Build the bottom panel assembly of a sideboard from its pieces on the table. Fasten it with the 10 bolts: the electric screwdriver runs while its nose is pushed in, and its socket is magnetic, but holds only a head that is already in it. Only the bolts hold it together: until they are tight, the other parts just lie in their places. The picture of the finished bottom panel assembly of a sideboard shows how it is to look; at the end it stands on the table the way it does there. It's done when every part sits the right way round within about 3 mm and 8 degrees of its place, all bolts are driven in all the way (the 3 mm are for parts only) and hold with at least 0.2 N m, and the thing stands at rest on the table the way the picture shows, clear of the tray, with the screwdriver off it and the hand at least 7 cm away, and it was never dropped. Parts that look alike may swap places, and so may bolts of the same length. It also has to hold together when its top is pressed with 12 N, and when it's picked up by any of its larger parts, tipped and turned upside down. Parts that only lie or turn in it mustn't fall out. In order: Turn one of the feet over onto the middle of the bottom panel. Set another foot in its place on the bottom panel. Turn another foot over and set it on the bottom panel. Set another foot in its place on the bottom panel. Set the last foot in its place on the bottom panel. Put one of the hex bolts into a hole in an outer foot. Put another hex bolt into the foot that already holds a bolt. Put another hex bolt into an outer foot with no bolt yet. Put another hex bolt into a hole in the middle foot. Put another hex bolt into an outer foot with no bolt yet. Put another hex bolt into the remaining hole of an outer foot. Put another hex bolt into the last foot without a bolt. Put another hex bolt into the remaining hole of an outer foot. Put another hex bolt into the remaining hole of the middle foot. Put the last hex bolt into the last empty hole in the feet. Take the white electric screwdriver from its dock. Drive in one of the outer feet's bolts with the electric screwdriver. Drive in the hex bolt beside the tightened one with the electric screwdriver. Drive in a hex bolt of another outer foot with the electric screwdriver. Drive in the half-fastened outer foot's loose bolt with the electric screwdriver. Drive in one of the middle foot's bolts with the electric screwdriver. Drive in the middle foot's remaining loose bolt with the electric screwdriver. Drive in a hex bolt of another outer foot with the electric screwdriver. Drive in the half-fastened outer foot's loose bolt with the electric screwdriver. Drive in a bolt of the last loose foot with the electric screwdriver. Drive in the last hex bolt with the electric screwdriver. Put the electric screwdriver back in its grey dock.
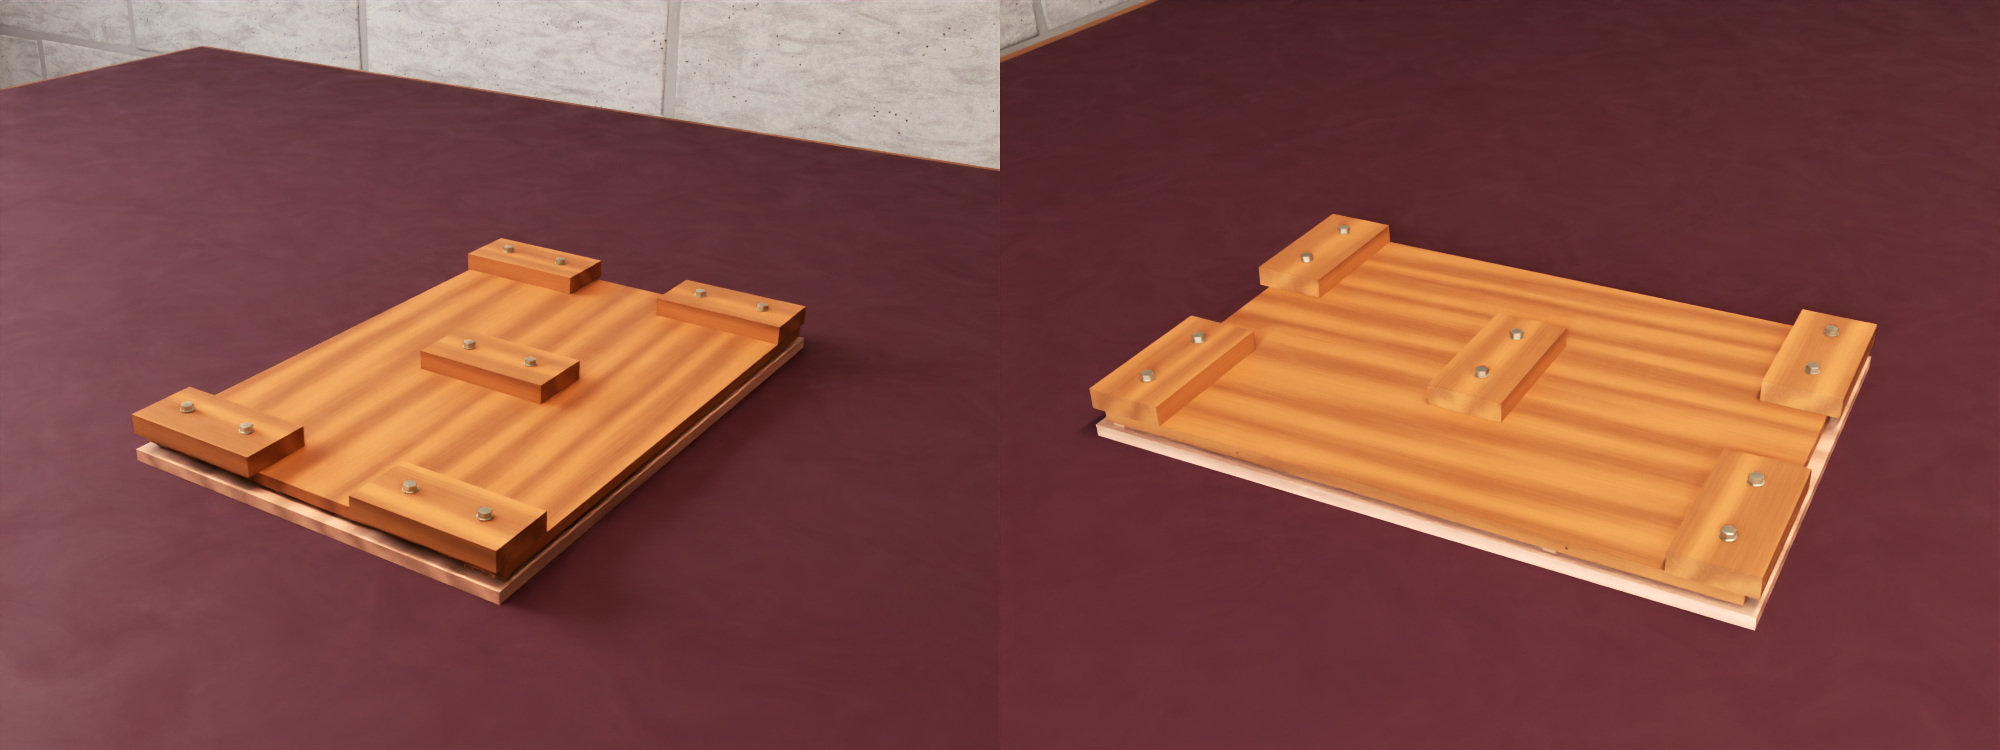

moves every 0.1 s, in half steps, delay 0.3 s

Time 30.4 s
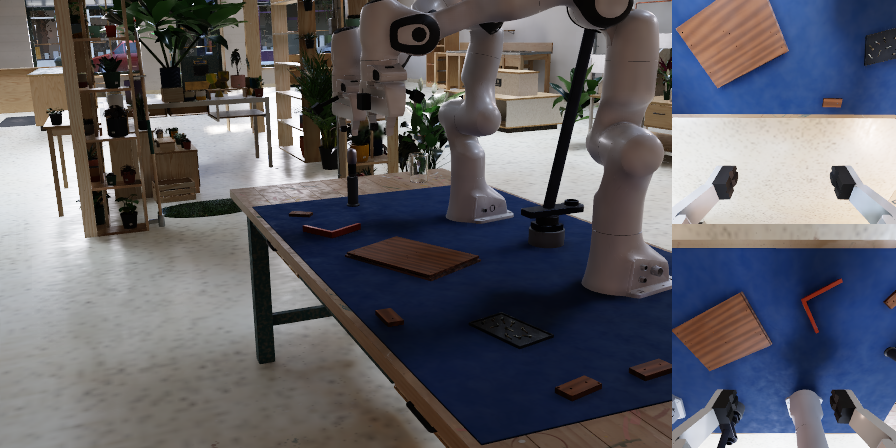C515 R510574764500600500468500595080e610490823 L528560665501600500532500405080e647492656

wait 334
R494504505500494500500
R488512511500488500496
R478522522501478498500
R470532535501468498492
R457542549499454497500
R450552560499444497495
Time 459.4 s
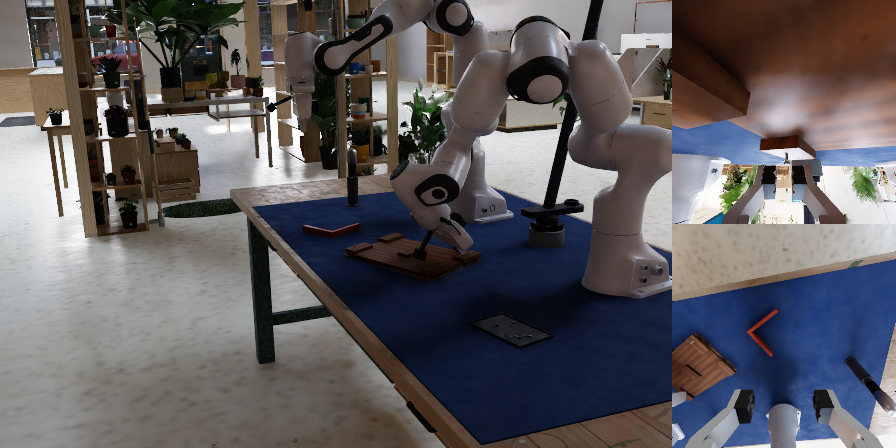C515 R474576804500600500484500599050e589493822 L582645700557580518467502594015e609520627

L481438441449490501500
L479444433442490503500
L483454423439490506507
L483466415440490510500
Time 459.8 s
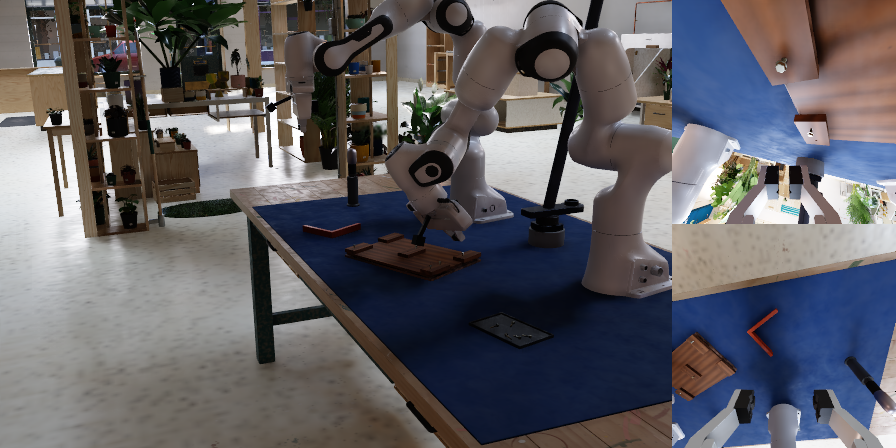C515 R474576804500600500484500599050e589493822 L579634692557582501462525589008e616511634

L484478411443490515511
L486488405443492520500
L490496400446494525503
L495500396450498530500
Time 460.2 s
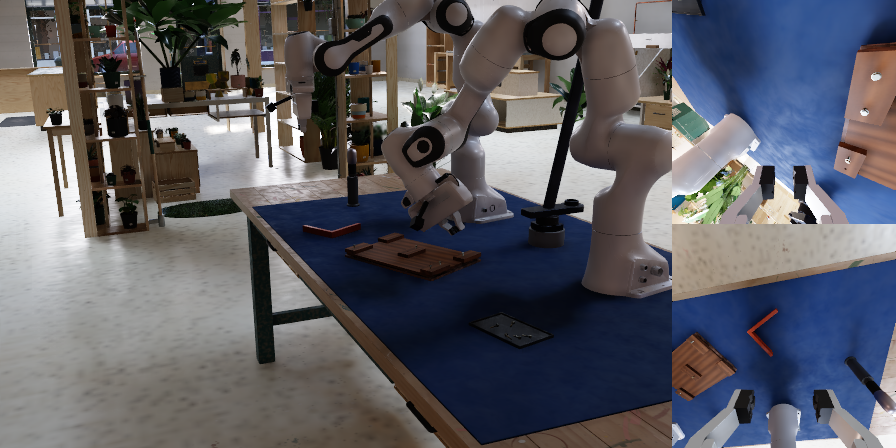C515 R474576804500600500484500599050e589493822 L575625676554579471453557568020e623503644

L500504395456498534500
L506502397461500538500
L510502396466502540500
L516504396474502542500
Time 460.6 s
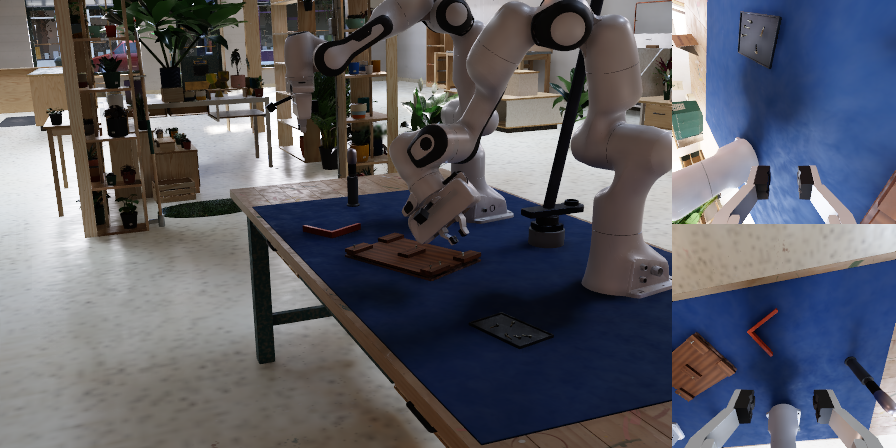C515 R474576804500600500484500599050e589493822 L574624654542572445438567542023e627500648

L522508398480502544505
L529514402486504544500
L534524408492504544500
L539538416499504542500
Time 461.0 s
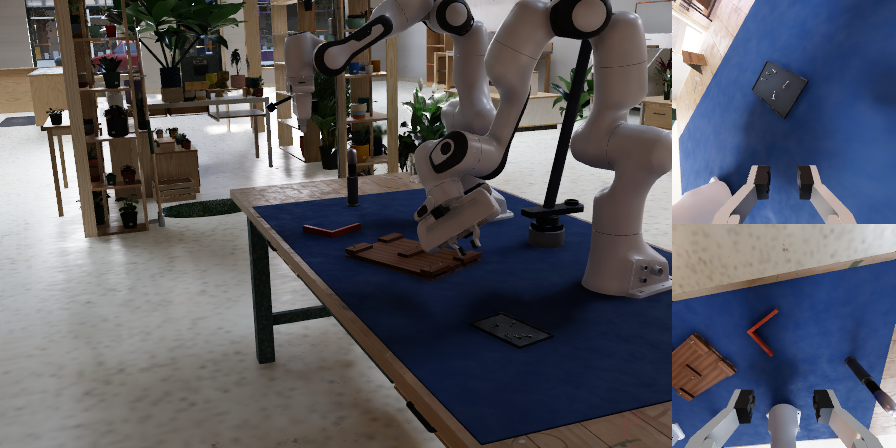C515 R474576804500600500484500599050e589493822 L576625633522567430420554527023e635496650

L540548427504502539497
L539560437509502537500
L535564444512500533500
L531560455511500525500
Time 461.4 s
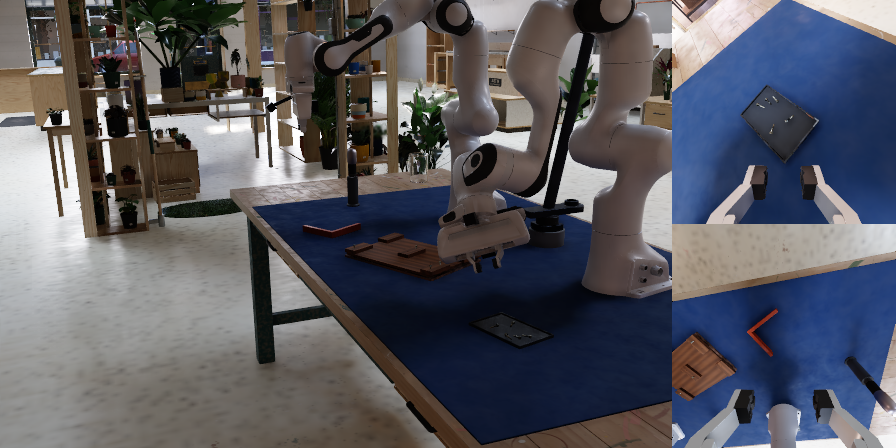C515 R474576804500600500484500599050e589493822 L583631614500567426408528526028e641494648

L523546467509500518500
L515532480506500513500
L508520488504500508500e497510470
L504510495
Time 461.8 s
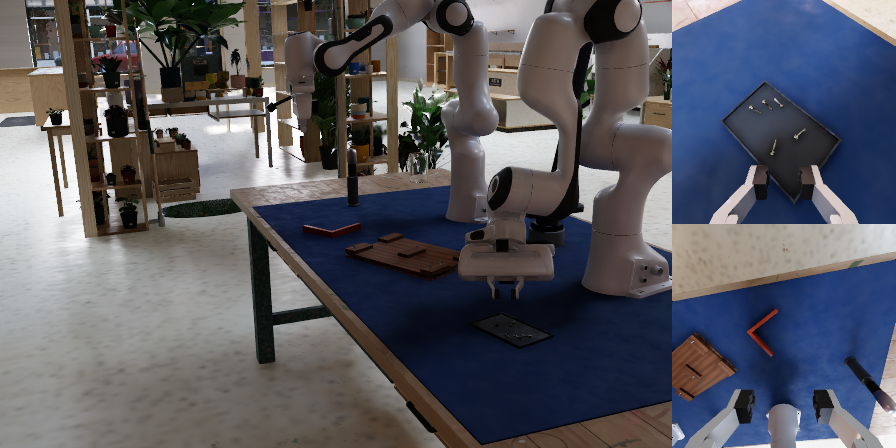C515 R474576804500600500484500599050e589493822 L590643604484571431404505527025e637498636

hold
hold
hold
hold
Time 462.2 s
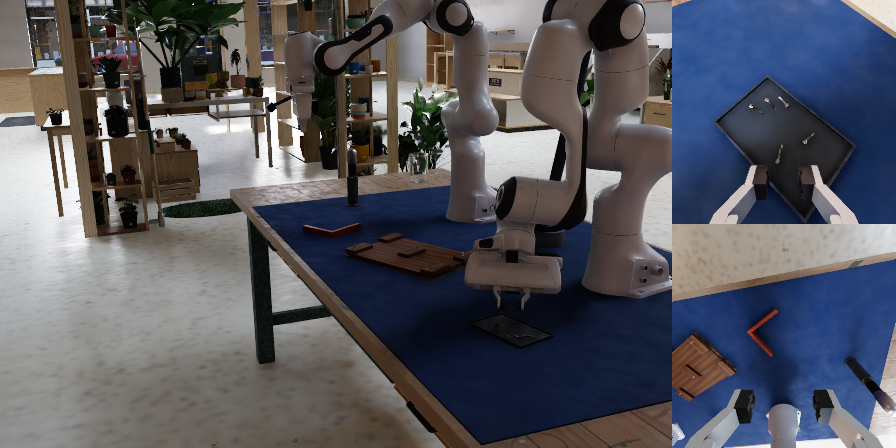C515 R474576804500600500484500599050e589493822 L591647601481572433404500527025e635500629

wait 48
L501500498502502501503
L499506496500504500500
L499512491500506500493
L497520489500510500500
L498524487500510500500
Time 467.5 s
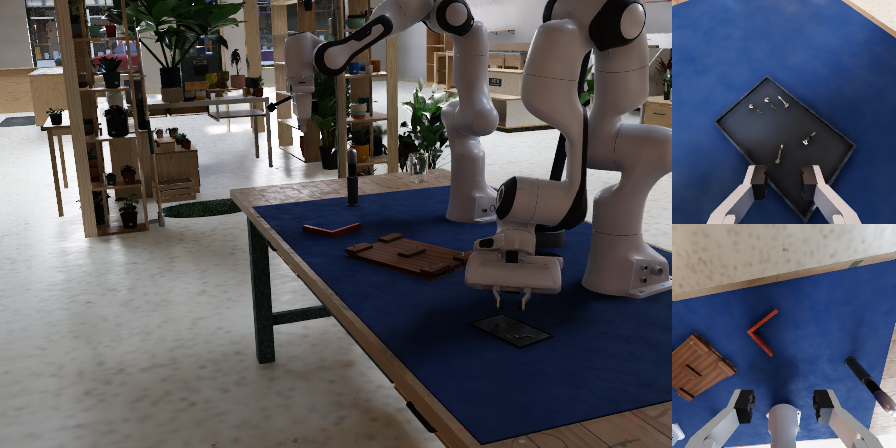C515 R474576804500600500484500599050e589493822 L591647601480572433404500528028e635500629

L499522491500508500500
L499514496
L501506498
L500504500
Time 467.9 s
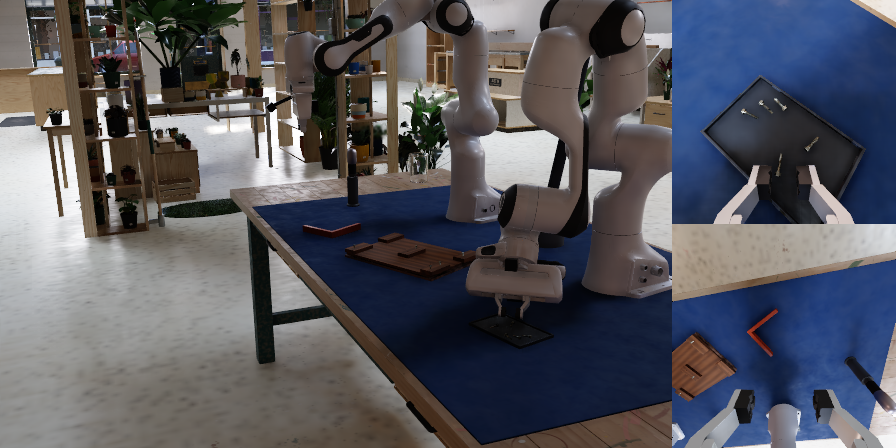C515 R474576804500600500484500599050e589493822 L591651599476572435406500534021e633503625

L500502500
L502504501
hold
L500504500
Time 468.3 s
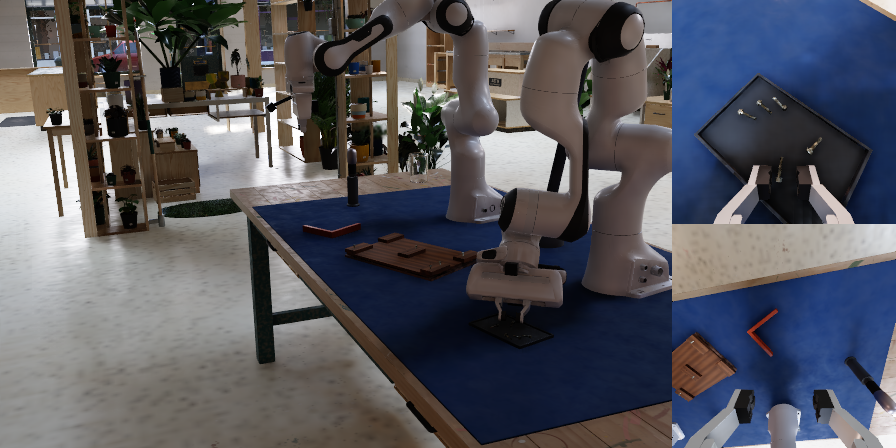C515 R474576804500600500484500599050e589493822 L591652598475572435406500535021e632505623

hold
L499504502500500500479
hold
hold
hold
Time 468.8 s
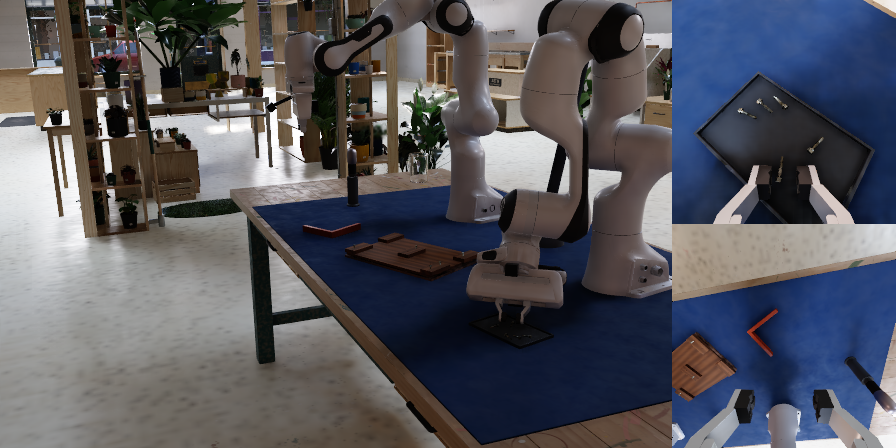C515 R474576804500600500484500599050e589493822 L591653598475572435406500535021e632505622

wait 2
L500502500
L500498500
L500492500
L500482500
L500476500
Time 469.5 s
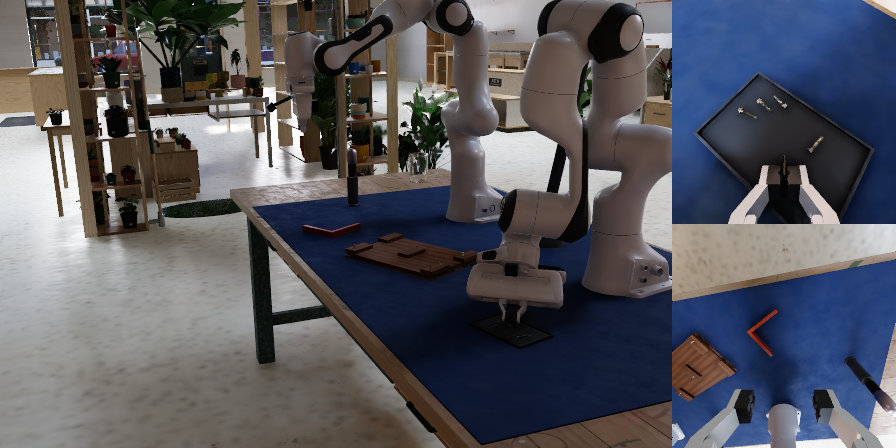C515 R474576804500600500484500599050e589493822 L591653598475572435406500535006e631505622

L499476497
L499482497
hold
hold
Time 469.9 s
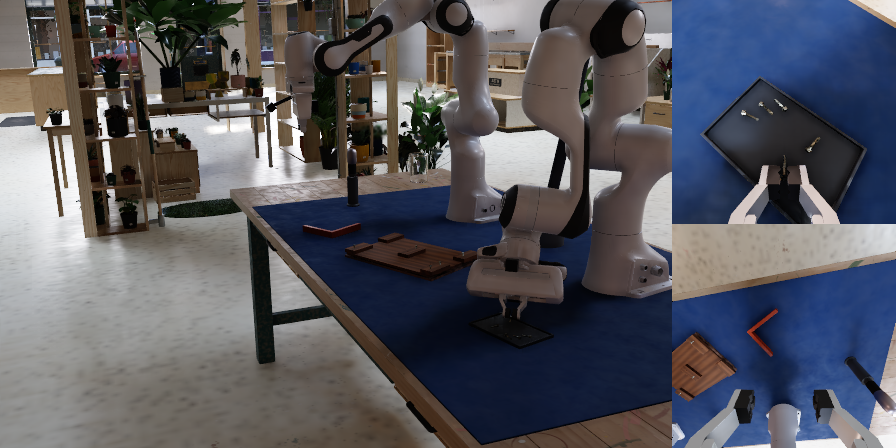C515 R474576804500600500484500599050e589493822 L591650598475572435406500535006e634503625

hold
hold
hold
hold
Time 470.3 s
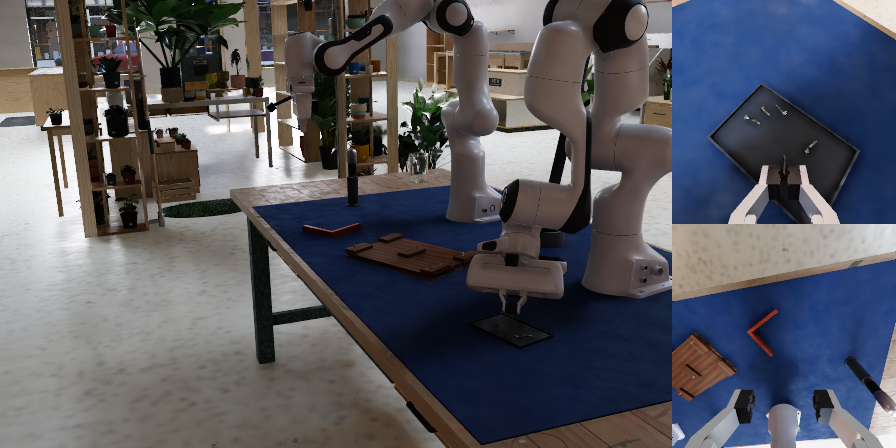C515 R474576804500600500484500599050e589493822 L591648598475572435406500535006e635501627

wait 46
L499498502499500497500
L498496506496502492500
L493492510494506487500
L489486515488512477500
L485478520483516467500
L481472527480518458500
L478470537480520452500
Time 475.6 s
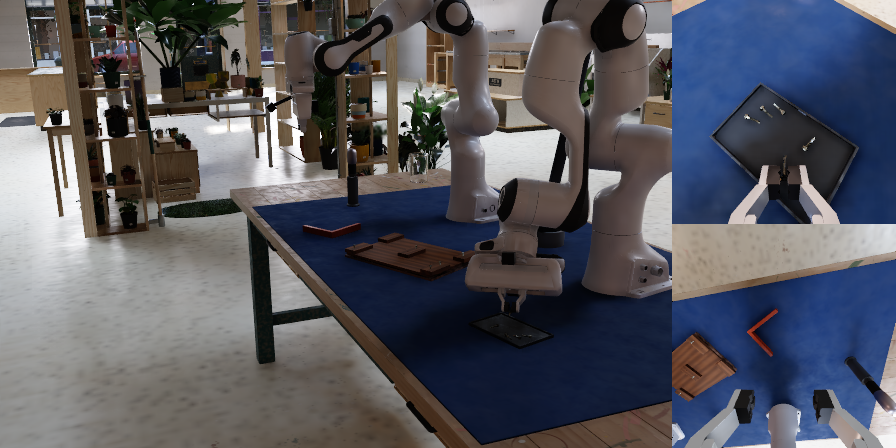C515 R474576804500600500484500599050e589493822 L590647599478571434407505537006e635501629

L476470543481522448500
L475470547486522445500
L474472548489522442500
L473474552494522441500
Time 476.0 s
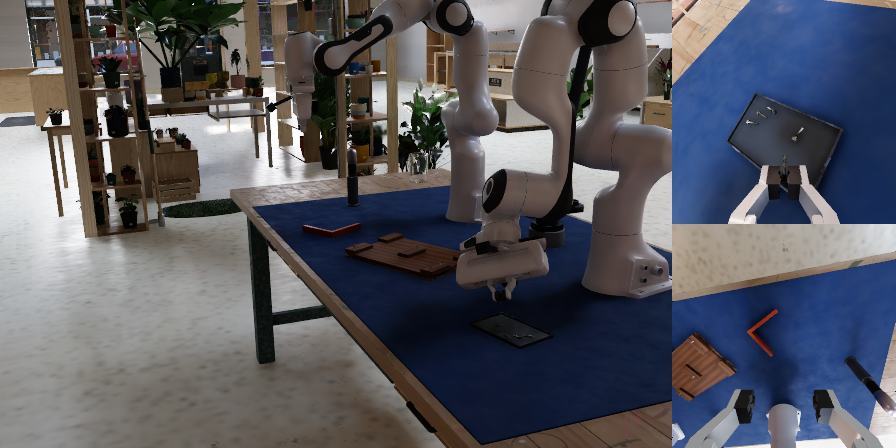C515 R474576804500600500484500599050e589493822 L587642605489567427419537546006e634499636

L475480559496520440500
L476484564500520441500
L478488569506520441500
L479490573510520442500
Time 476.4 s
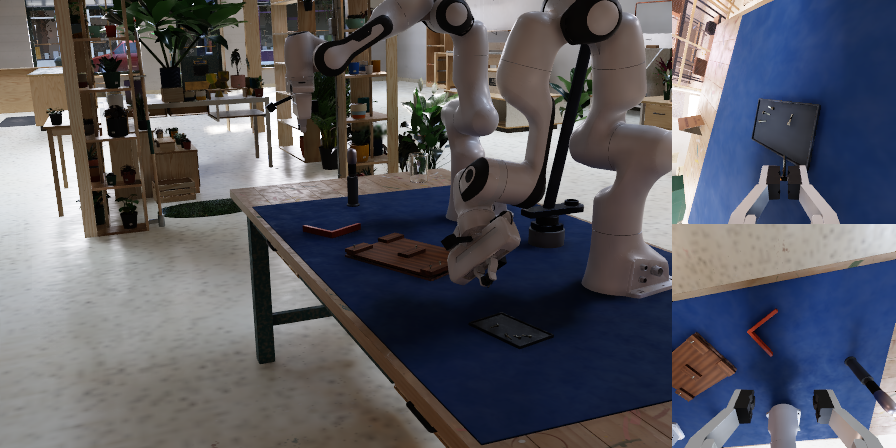C515 R474576804500600500484500599050e589493822 L581636615504562422451569553006e632498642

L479492579514522444500
L483494585516522444500e465520499
L487494593519524445500
L492494598523524448500
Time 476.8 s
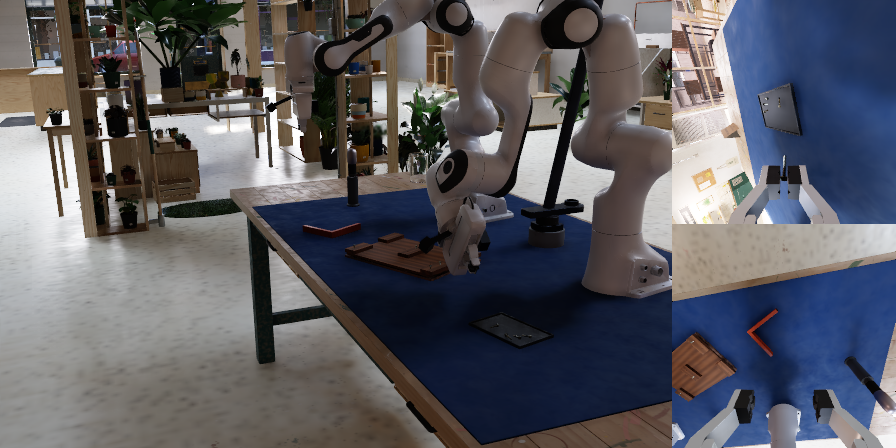C515 R474576804500600500484500599050e589493822 L577633630518561423493579560006e627501645

L495494601526526452500
L503494604529528455500
L508494607530528457500
L514494609529530463500
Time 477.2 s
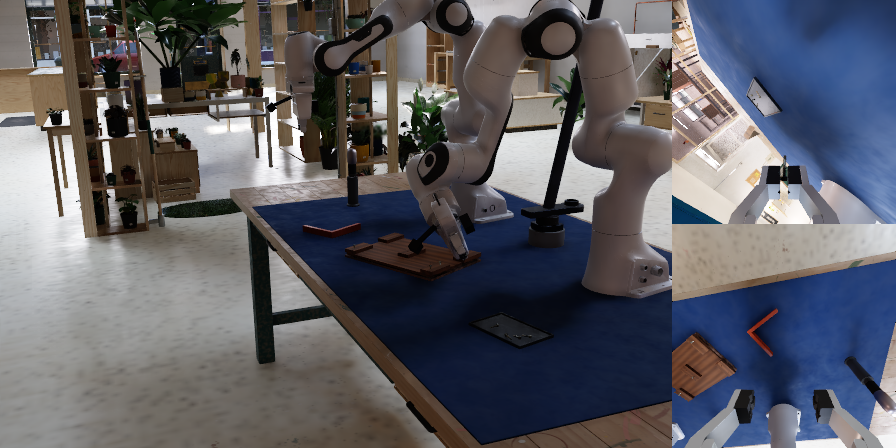C515 R474576804500600500484500599050e589493822 L574631649529562427535564569006e621504646

L521496605527532467500
L526500603527532473500
L531506600526532477500e481514507
L534512597524534483500
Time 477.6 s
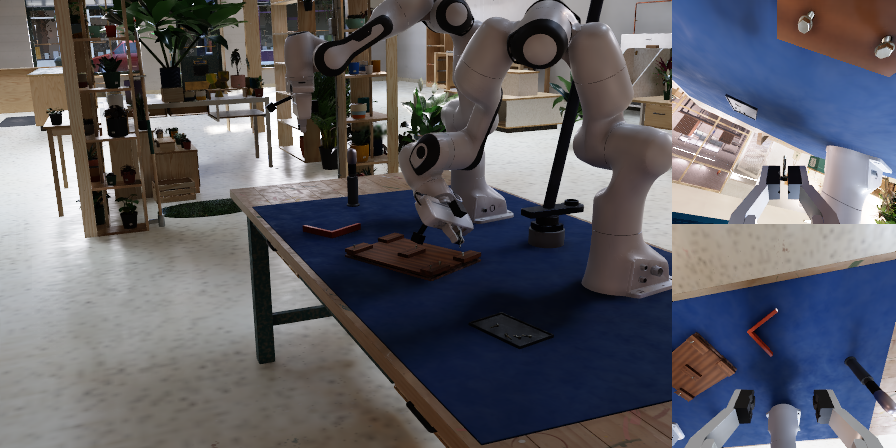C515 R474576804500600500484500599050e589493822 L575630672534567434565533568006e616507648

L537522589523534488500
L535528580519532493500
L532530565513526498500
L527526548511520499500
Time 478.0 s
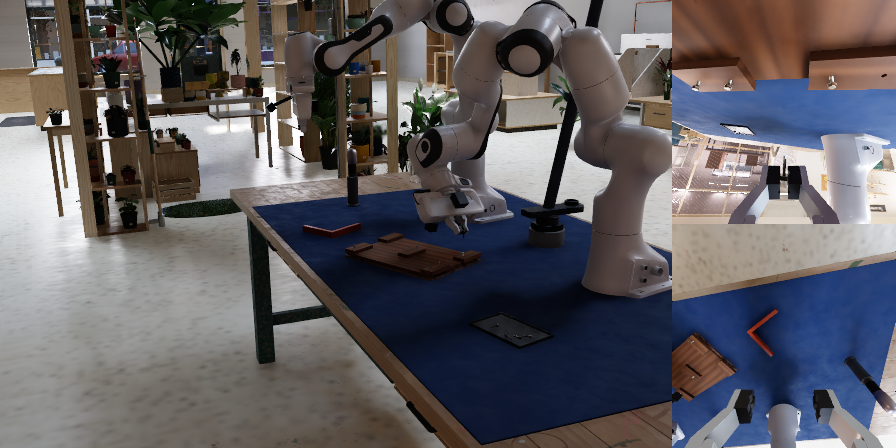C515 R474576804500600500484500599050e589493822 L582631693531573440584508553006e613510651

L517520531508512501500
L510512516504506501500
hold
L500502500
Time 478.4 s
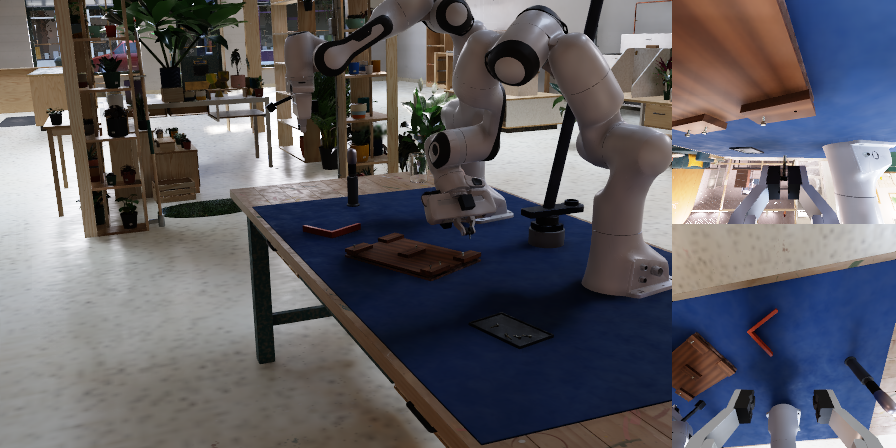C515 R474576804500600500484500599050e589493822 L588636707522579442594500535006e608514655

hold
L500500500
hold
hold
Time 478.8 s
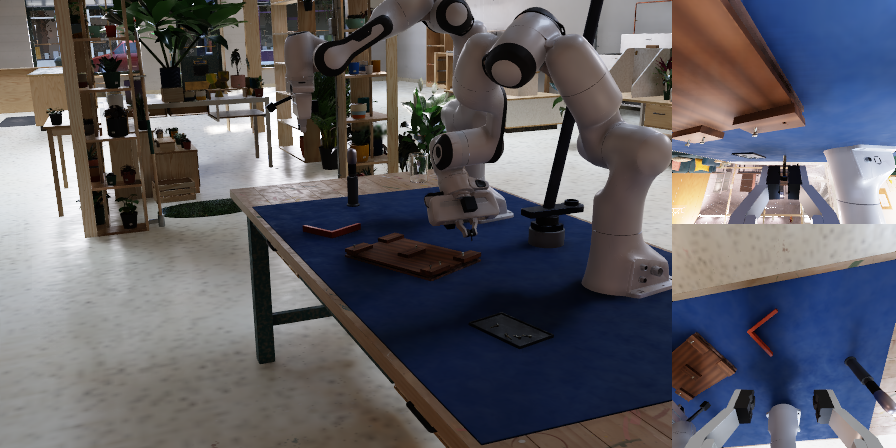C515 R474576804500600500484500599050e589493822 L590638709520580443594500533006e607515655

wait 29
L500502500
L500508500
L500516500
L500526500
L500532500
L501530498502502501500
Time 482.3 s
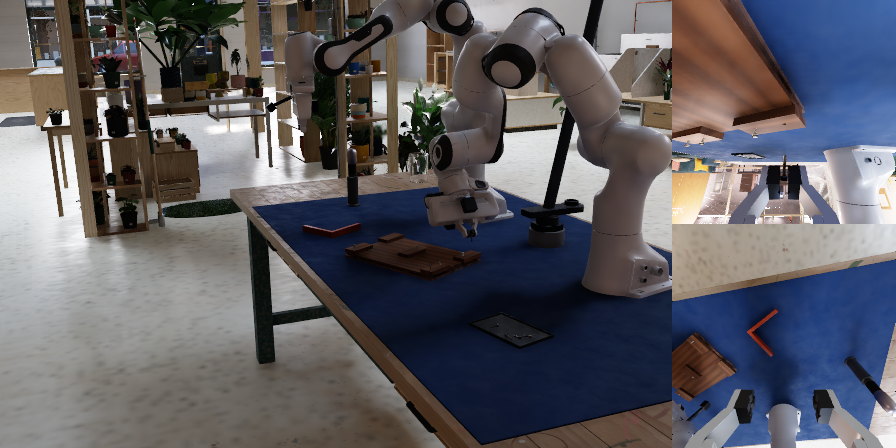C515 R474576804500600500484500599050e589493822 L590639709520580443594500533006e607515655

L502522501
L502514501
L499510502500500500500
hold
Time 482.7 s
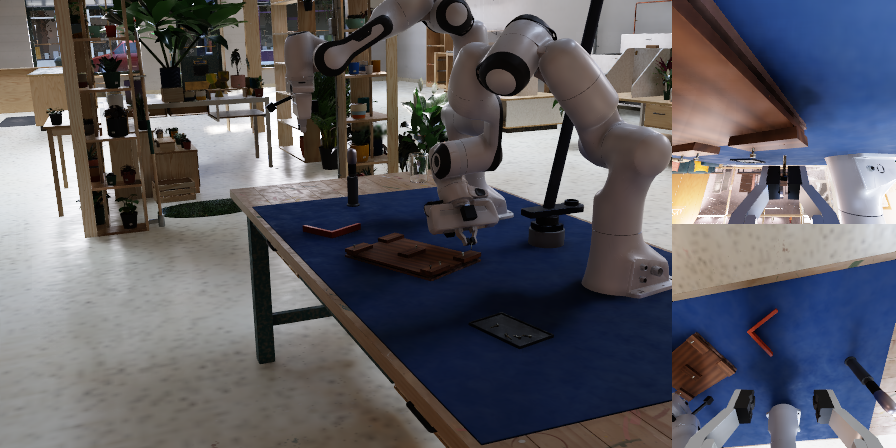C515 R474576804500600500484500599050e589493822 L590644709520580443594500533006e604519656

L500504500
hold
hold
hold
